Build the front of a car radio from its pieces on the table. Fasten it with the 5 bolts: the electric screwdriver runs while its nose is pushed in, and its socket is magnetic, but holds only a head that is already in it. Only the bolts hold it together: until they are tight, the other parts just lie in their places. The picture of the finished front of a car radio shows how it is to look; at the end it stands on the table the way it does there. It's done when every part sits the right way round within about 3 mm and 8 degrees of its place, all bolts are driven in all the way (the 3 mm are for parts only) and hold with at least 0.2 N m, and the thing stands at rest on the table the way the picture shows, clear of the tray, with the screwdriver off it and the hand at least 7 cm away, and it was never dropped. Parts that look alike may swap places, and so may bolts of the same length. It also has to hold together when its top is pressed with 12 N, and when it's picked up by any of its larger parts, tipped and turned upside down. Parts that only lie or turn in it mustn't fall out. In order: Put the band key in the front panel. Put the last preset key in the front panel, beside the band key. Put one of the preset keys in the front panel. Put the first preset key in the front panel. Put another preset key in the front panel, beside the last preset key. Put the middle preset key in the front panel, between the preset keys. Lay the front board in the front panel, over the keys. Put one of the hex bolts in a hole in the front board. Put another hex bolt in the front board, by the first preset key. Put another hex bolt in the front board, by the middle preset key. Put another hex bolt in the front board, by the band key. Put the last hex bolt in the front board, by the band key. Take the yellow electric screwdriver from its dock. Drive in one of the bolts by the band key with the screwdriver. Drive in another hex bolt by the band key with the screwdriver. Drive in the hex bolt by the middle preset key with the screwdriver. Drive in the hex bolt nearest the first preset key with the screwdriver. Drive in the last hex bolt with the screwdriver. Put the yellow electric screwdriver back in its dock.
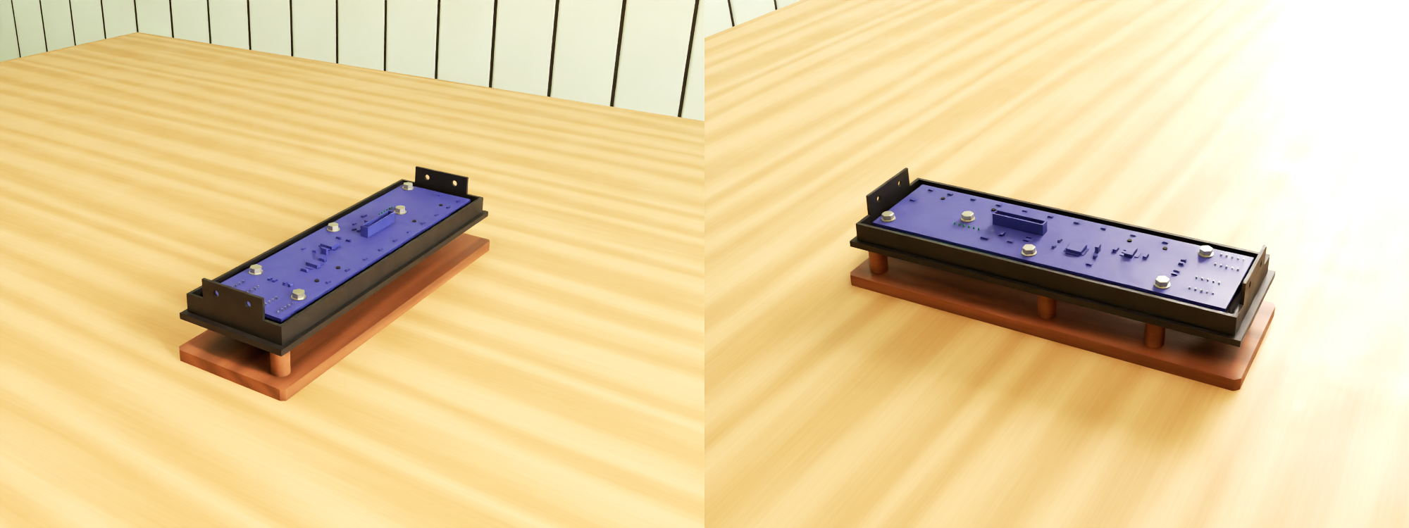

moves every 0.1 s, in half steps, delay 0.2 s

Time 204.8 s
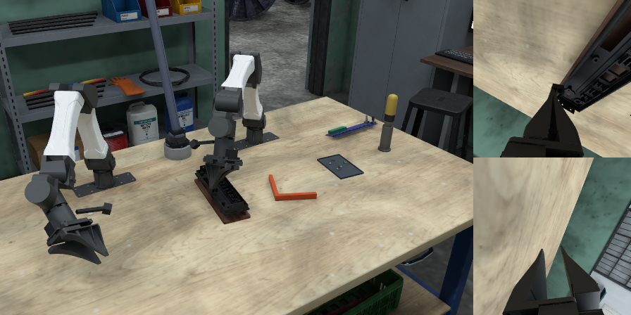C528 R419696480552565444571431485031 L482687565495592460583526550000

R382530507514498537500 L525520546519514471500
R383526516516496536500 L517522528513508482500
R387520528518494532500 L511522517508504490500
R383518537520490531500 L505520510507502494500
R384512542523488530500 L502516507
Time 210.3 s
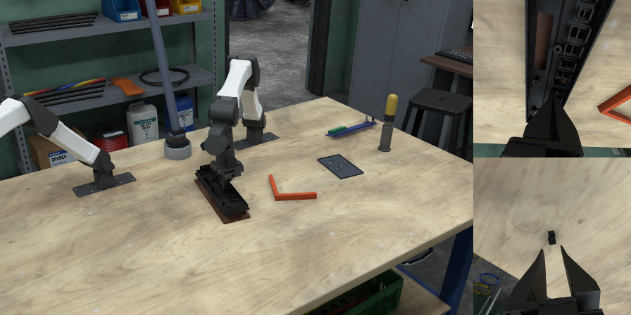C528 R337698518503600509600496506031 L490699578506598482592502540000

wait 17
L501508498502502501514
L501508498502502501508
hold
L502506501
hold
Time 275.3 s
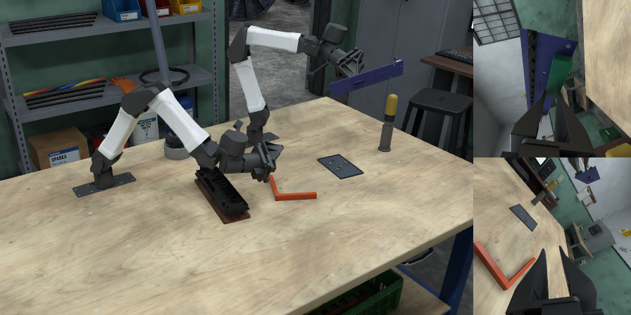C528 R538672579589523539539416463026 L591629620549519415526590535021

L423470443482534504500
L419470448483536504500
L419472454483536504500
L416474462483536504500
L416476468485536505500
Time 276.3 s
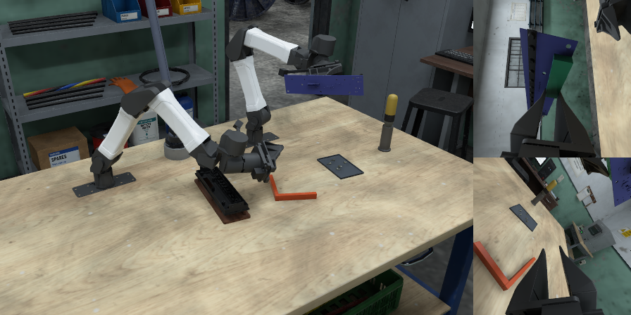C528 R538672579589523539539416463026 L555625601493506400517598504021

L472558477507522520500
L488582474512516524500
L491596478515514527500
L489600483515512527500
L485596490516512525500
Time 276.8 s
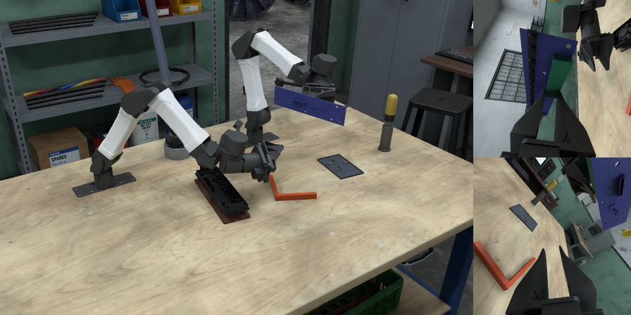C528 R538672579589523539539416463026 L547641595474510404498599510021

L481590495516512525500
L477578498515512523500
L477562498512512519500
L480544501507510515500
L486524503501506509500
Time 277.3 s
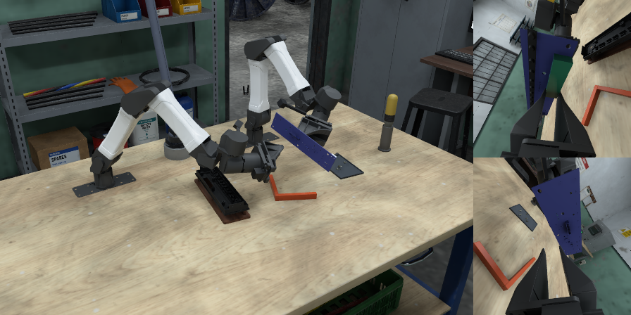C528 R538672579589523539539416463026 L543665593463519409476593529021

L489512502499504504500
L491502501497504501500
hold
L497492501
L497490501496504499500
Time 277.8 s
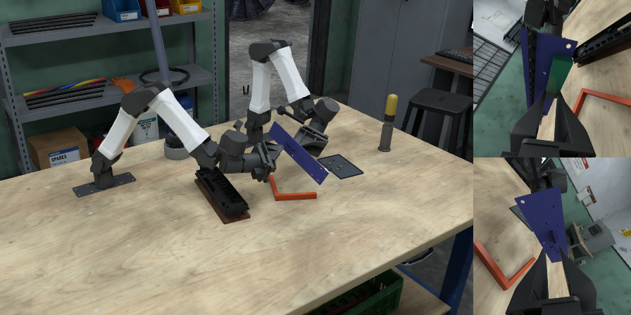C528 R538672579589523539539416463026 L541672594460520411470589533021

hold
hold
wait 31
R507504505
R512504507
R520504510499498497500
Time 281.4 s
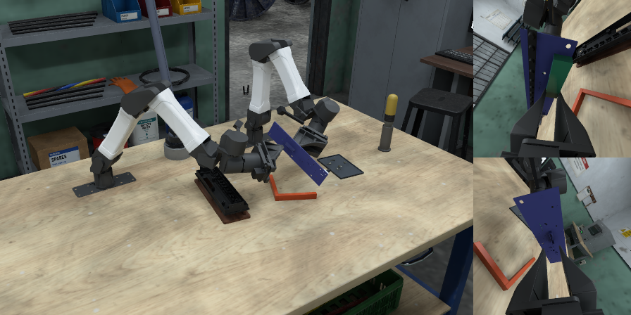C528 R538672579589523539539416463026 L541672594460521411470589534021

R525504512499496497500
R527506514
R527506514500496500500
R521504512
R514504508500498500500
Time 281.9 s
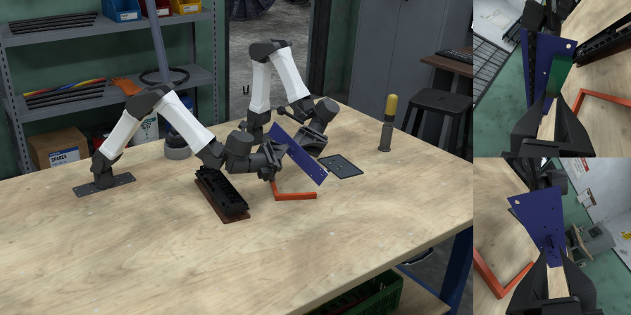C528 R543673582589522541538415464026 L541672594460521411470589534021

R507504505
hold
hold
hold
hold
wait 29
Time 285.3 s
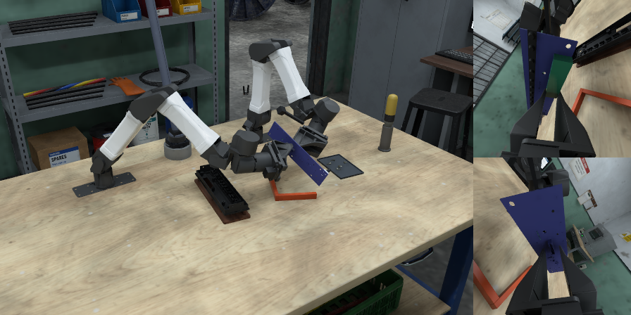C528 R546673583588522542538415464026 L541672594460520411470589534021

hold
R504504501500500500474
hold
R501504503
hold
R501500503500498500500 L498490499496502499500
R503486503498498495500 L498496499498502499500
R502478505497498492500 L500500500500500500521
R502478501
L496500499
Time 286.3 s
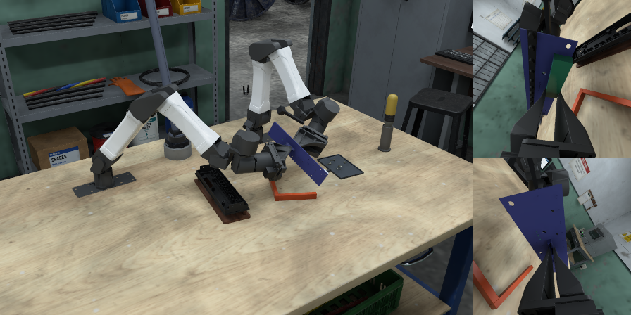C528 R546673583588522542538415465005 L541672594460521411470589534021

hold
R500476500497498490500 L501500503
R494474498 L503498508
R486466497 L503496514
R479456492495500492500 L510494523503500499500
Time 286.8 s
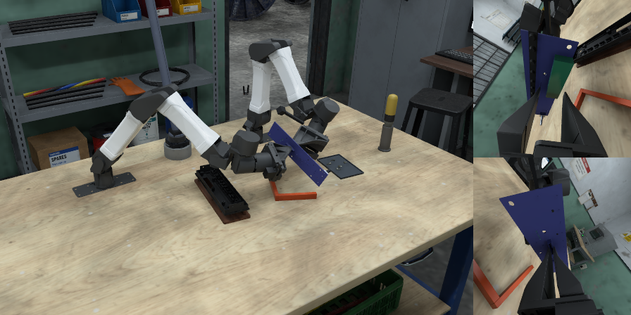C528 R546673582588522542539415464005 L541672594460521411470589534042

R483436489491504490500 L515492529
R492414493485508490500 L515490533501500498500
R503412499479512494500 L513488533501500498500
R509430499477514500500 L512488530501500498500
R508460507476514508500 L513488528501500498500
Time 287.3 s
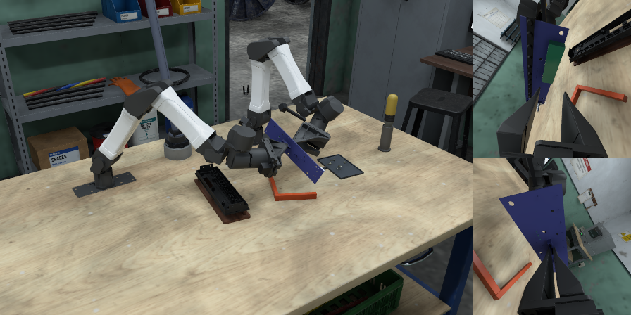C528 R542668582589525539538414467005 L544672600460523411470588536042

R506484513475512514500 L513490528501500498500
R500496513476510519500 L514490526501500498500
R494498511476510519500 L512488526501500498500
R486494508474508518500 L512488526
R483490506473506515500 L510488525501498498500
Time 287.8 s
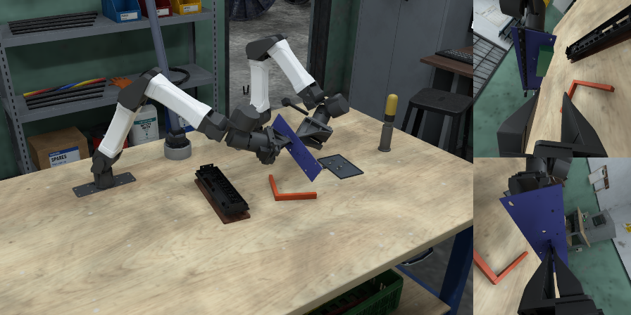C528 R542669583585548521552417480005 L547670607461525412471588538042

R478486507473504515500 L510490523
R474488507472502517500 L512490526
R468488505474500518500 L506490524503502499500
R464488504474500518500 L493494519508504495500
R461486502474498518500 L467498513515510489500
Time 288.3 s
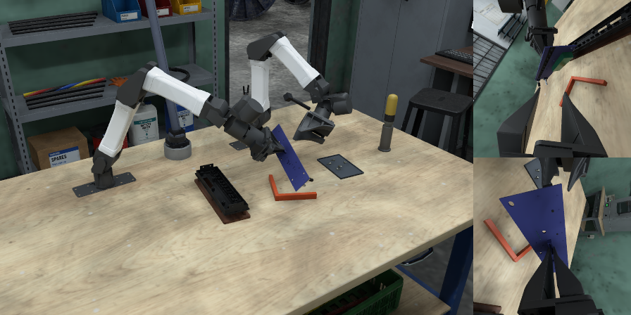C528 R534676584571570505571429496005 L550668613462527412471588539042

R459482502473496520500 L439504513526516482500
R457480501474494518500 L413508516533524474500
R452478501474494518500 L401512525538528467500
R449478498476494519500 L402516538538528461500
R450476496475492521500 L406520556538528455500
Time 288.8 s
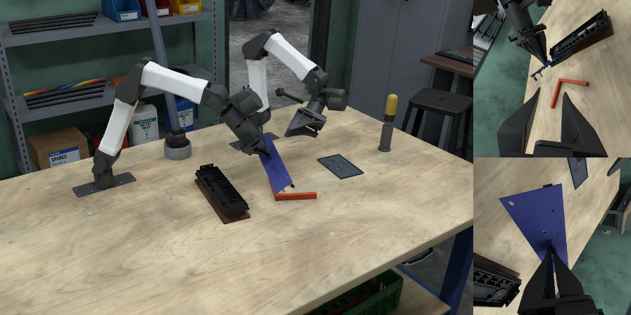C528 R522679585553584492585448510005 L539669617457545422486582555042

R446474495475490521500 L414522575537526452500
R444472496475490521500 L428526590535524447500
R442470495477490521500 L446526597529522445500
R443468493477490521500 L467520592522520446500
R442470489478488524500 L485516580517516455500
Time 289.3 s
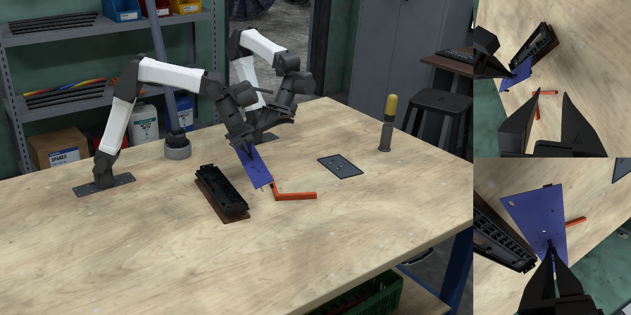C528 R505679584530592475593476527005 L515674633470583453534555576042

R442478489479488526500 L497512559511512466500
R449492489481488527500 L500510539507508477500
R452508491482488530500 L502506524504504484500
R460522492487490529500 L501502515501502492500
R471528493492492527500
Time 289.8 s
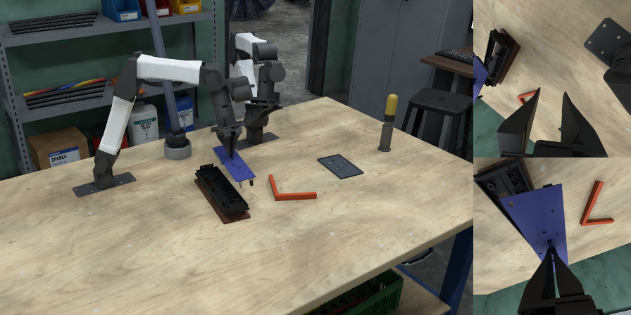C528 R491677582512592463593503538005 L513676648492593464556534576042

R481526495494496521500 L500502504
R490522498497498514500
R496516499499498508500 L499502502503500499500
R501510498499498504500
R502506501499498504500
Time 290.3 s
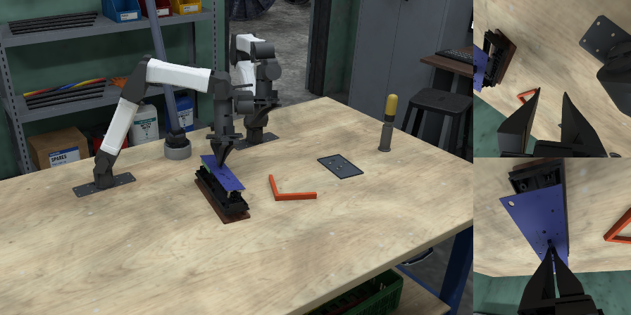C528 R484683581494590458587525542005 L513676649495593464558532575042

hold
hold
hold
hold
hold
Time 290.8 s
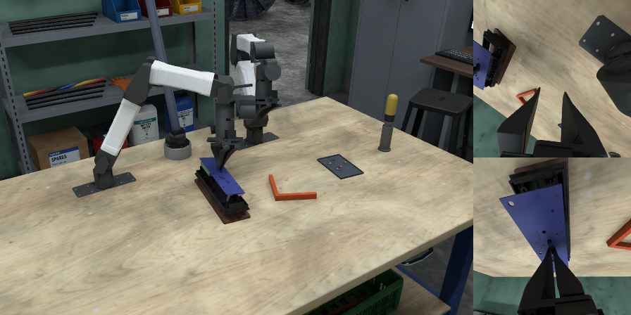C528 R483685581491590458586528543005 L513677649495593465558532575042

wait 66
R501496498
R501502496
R502508494
R503514493
R502516490
R501514492
R500508494
R501504496
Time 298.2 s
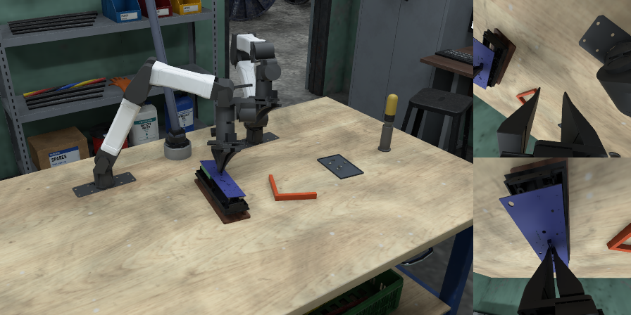C528 R484688580492590458586528543005 L513677649495593465558532575042

R504502500497500497500
R506502500
R506504500
R503502497501500492500
R500500494504500484500
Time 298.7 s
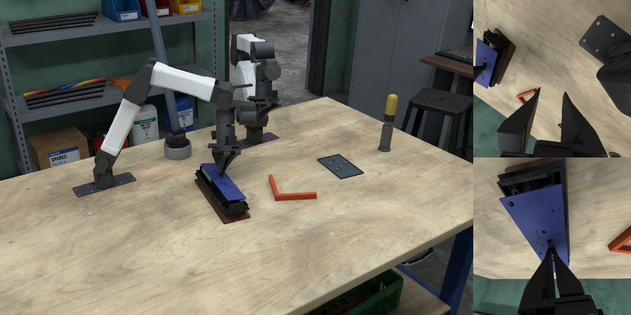C528 R485691580492590458586527543005 L513677649495593465558532575042

R497500497505498481500
R498498495505500481500
R500494496504500484500
hold
hold
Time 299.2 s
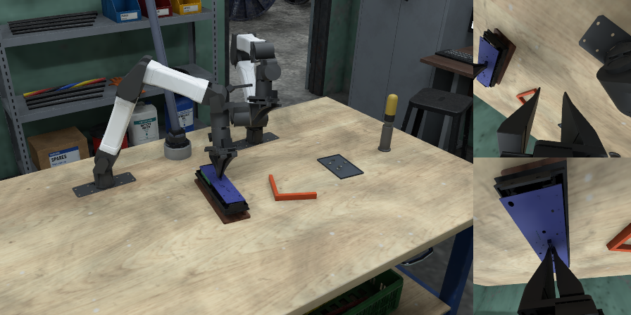C528 R483693580501593462589517543005 L513677649495593465558532575042

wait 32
R503492497
R503496497500500496500
R502500494500500494500
R503502497501500492500
R503502497501500492500
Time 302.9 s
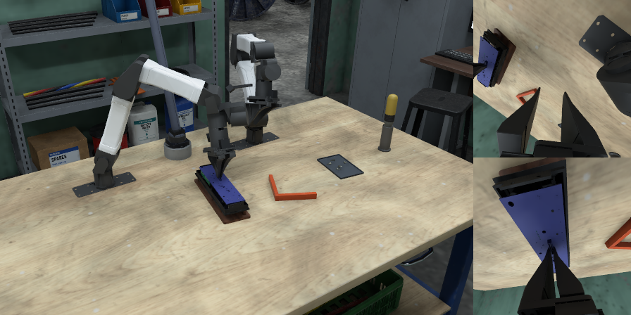C528 R483694580503593463589515543005 L513677649495593465558532575042

R503500497499500491500
R504500500
R504502501
R504502500
R504504500
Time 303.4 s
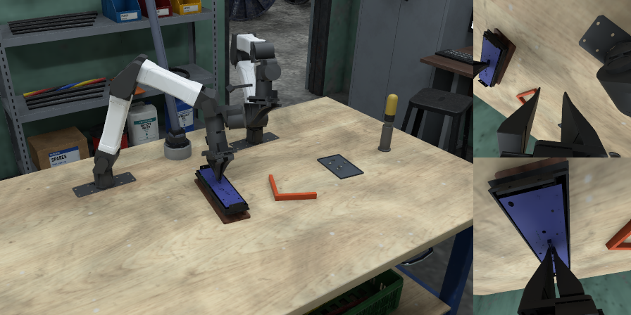C528 R483697580506593464590511543005 L513677649495593465558532575042

R504502500
hold
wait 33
R504502500499500497514
hold
hold
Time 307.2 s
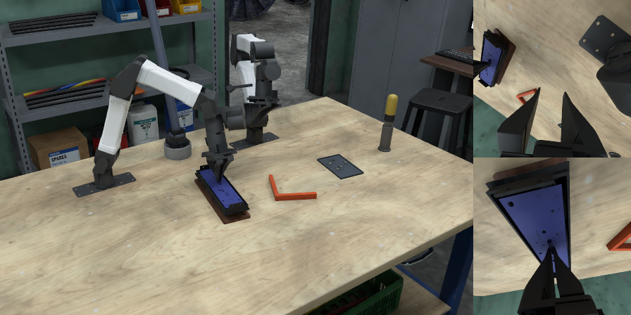C528 R483697580506593464590511543007 L513677649495593465558532575042

hold
R503500499
R500496500
R500488500500500500500
R497474497
R498462499
R501460498501500498500
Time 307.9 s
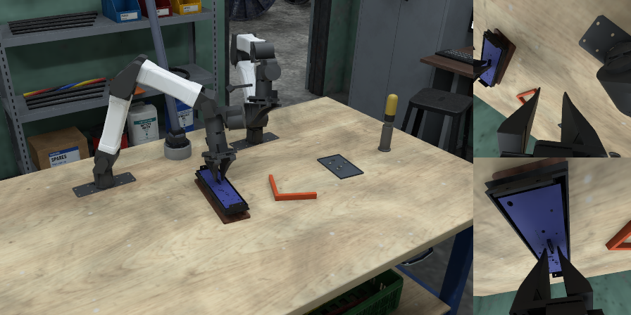C528 R483697580506593464590511543019 L513677649495593465558532575042

R501466498
R501478498
hold
hold
hold
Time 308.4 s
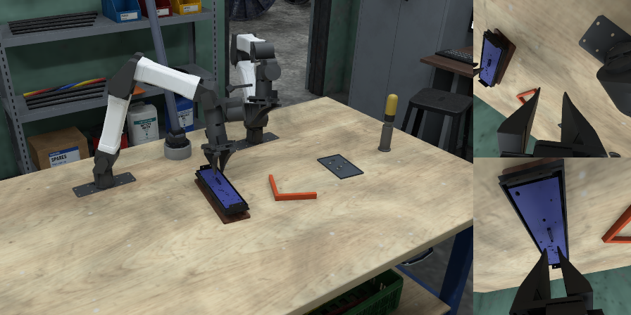C528 R482690580506593464590511543019 L513677649495593465558532575042

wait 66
L502500501500500500473
L512496492503500499500
L525490479506500496500
L545484459509500493500
L565482446510502491500
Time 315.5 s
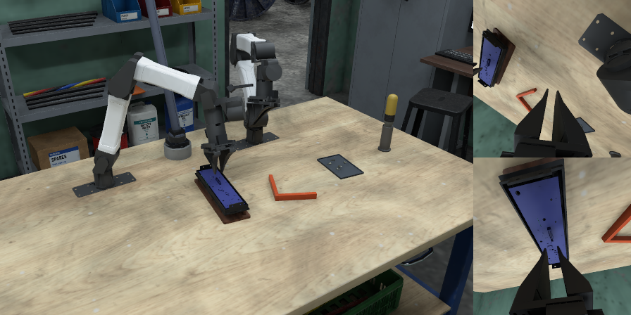C528 R482690580506593464590511543019 L514676649496594466558530576015

L582488437512504492500
L587498439514504492500
L595508440515504493500
L597512447515504495500
L604520451514504497500
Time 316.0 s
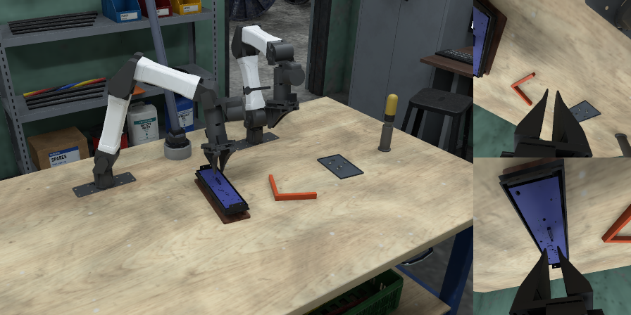C528 R482690580506593464590511543019 L534674633502597477561517577015

L606528457514504497500
L604536467513504499500
L604542473513504499500
L603548481513504500500
L599552488513504500500
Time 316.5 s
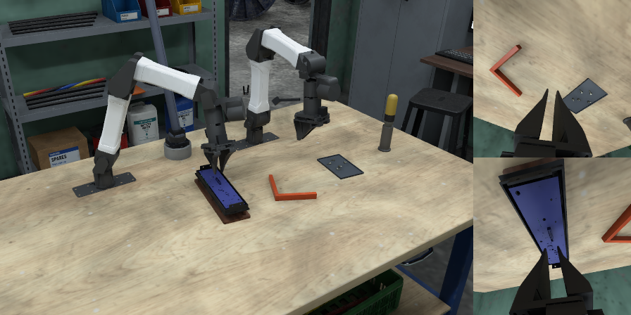C528 R482690580506593464590511543019 L556680624503599487564508576015

L596556495512504502500
L592560500512504502500
L586562505509502504500
L574558509509502504500
L554546510507502503500
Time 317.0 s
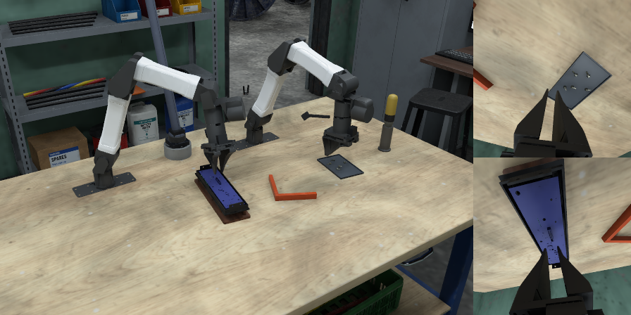C528 R482690580506593464590511543019 L582695622502600497567501575015

L537532510
L523522507502502501500
L516516504
hold
L506504502
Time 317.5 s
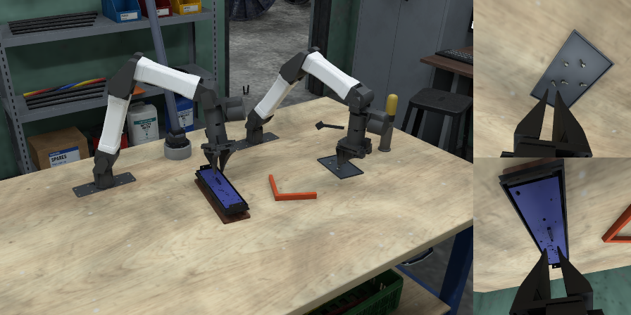C528 R482690580506593464590511543019 L590702624500600501568499574015

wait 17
L504506501
L503512503502498501500
L504520506502494501500
L502526505502492501500
L500528504500492500500
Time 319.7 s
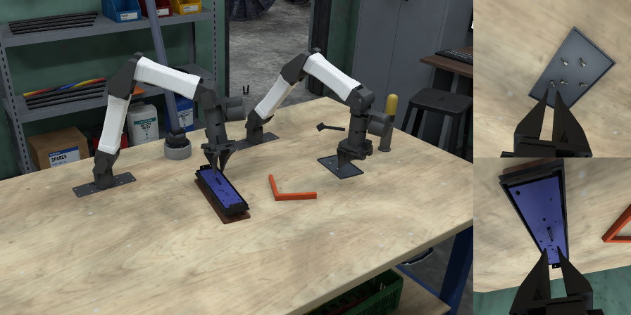C528 R482690580506593464590511543019 L590704624500600501567499574015

L500526504500494500500
L500520506502494501500
L500514504
hold
hold
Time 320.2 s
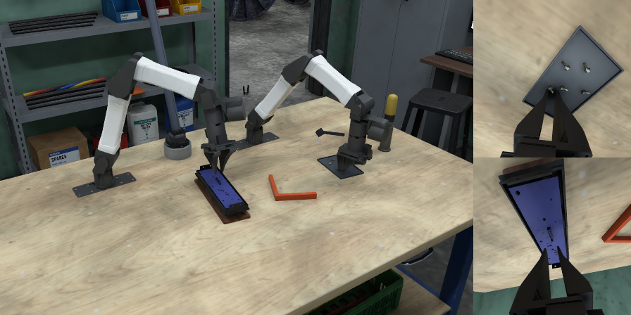C528 R482690580506593464590511543019 L591708625500600501563499578015

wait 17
L501510503502498501485
hold
hold
hold
R507496503502500494494 L501504503
R522500508504500489500 L499496502
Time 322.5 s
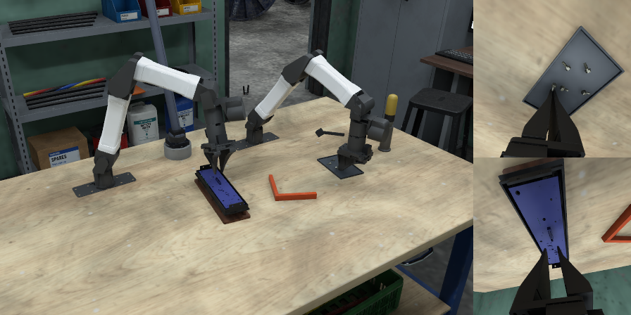C528 R482690580506593464590511543019 L591708625500600501563499578002

R547506516508500478500 L494486498499496502500
R574510526513500464500 L483474489495490502500
R595510536518498453500 L461466473488480504500
R605504544519494449500 L435466456480472507500
R606502547520492448500 L413468448475466514500
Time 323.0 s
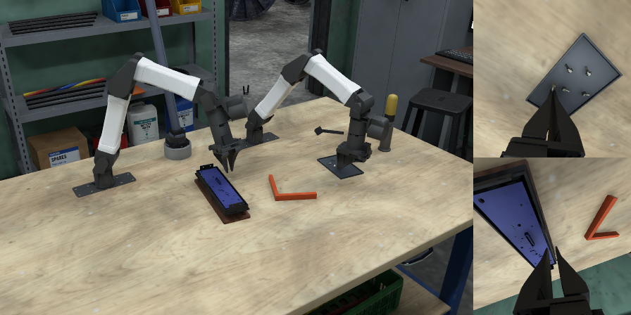C528 R496692585527592473589486543013 L586705622497600498557503582002

R599504548521490450500 L402468448475462521500
R587510548521490456500 L399468451477458526500
R572514546518488464500 L396472459480458531500
R556516538515490471500 L393478466484460537500
R536512529512492479500 L391484472489460541500
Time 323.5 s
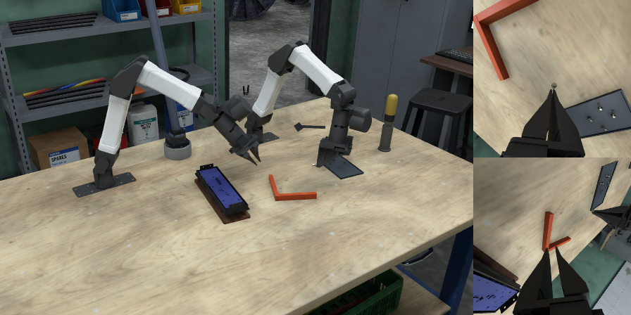C528 R518693596561579490574448543013 L566698611486596477529526592002

R523508517508494486500 L393488479493462542500
R513504511504496491500 L398488487497466542500
R508504507 L417488492499472536500
L439492496499480530500
R501506503502498501500 L462496499499488519500
